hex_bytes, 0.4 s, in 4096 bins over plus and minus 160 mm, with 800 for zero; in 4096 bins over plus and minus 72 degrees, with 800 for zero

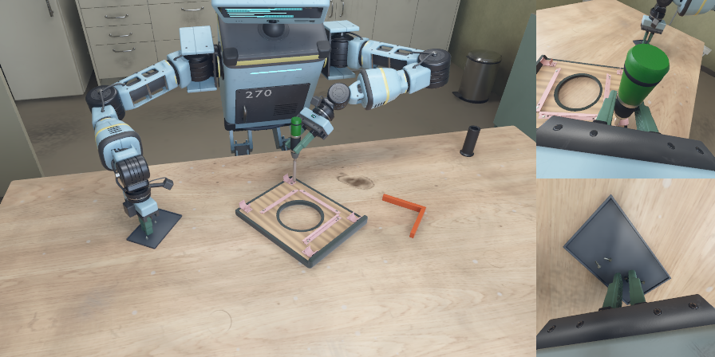R -362 860 904, 0 100 -1, 66 0 -75, 12. L 70 711 1105, -67 56 -49, -58 0 81, 31. Base. Camera 876, -1 60 80, 100 1 0

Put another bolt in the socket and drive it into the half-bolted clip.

7DF7EC791800800800EA5800800800800800800FFF800800800
